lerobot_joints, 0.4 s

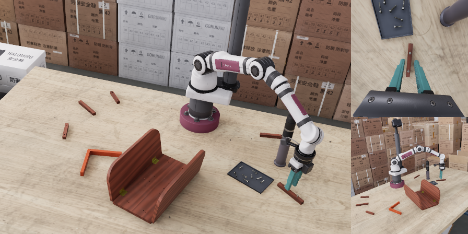R joints -52 62 59 -21 75 -21, 318 403 45, -5 -6 -100, -79 62 0, 26. Camera 1606 226 1195, -79 -16 -59, -25 97 7
{"j1.pos": -51.7, "j2.pos": 61.8, "j3.pos": 59.0, "j4.pos": -21.2, "j5.pos": 75.3, "j6.pos": -21.4, "grip.pos": 32}

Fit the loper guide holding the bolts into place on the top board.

{"j1.pos": -51.7, "j2.pos": 66.3, "j3.pos": 54.5, "j4.pos": -21.7, "j5.pos": 76.0, "j6.pos": -21.5, "grip.pos": 32}
